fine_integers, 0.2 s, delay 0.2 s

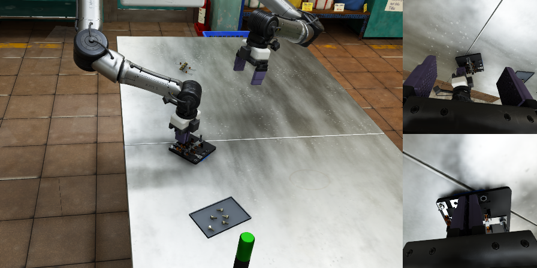R 451 29 33, -8 -7 -99, -65 76 0, 3. L 385 248 233, 5 -14 -99, 95 31 0, 94. Base. Camera 1568 -199 867, -79 21 -58, 19 98 9
45143,2851,3267,10593,-28486,537,349,38503,24767,23287,17760,24376,-1330,9383,0,0,0

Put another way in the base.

45142,2853,3267,10593,-28485,536,1849,38497,24765,23302,17760,24376,-1331,9383,17,0,-2
